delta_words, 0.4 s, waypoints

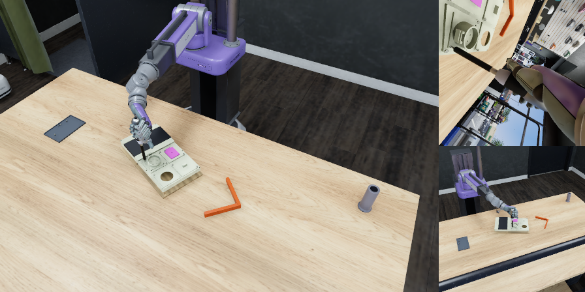R -292 828 839, -49 29 -82, 87 6 -50, 0, tips 65 96 79, 21 44 87, 5 36 82, -11 35 78, -27 40 74. Base. Camera 1021, 1 71 71, 100 -1 0

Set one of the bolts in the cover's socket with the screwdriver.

R right 1 up 3 near 1 tipaway 0t499501501i500499496m500499495r500500497l500499498
